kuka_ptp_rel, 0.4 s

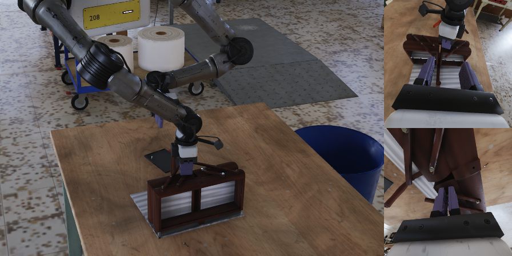R joints 74 0 -126 72 83 -52 -164, 467 37 180, 0 0 -100, 90 -43 0, 7. L joints 34 37 -108 126 -47 -83 -83, 309 81 274, 90 -25 -36, -27 -96 0, 54. Torso joints 583. Base. Camera 1778 -906 1174, -71 52 -46, 58 81 2

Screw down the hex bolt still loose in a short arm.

R: PTP_REL {A1 -0.04, A2 -0.06, A3 0.01, A4 -0.07, A5 -0.14, A6 0.00, A7 -0.52}
R: GRIP(0.0)
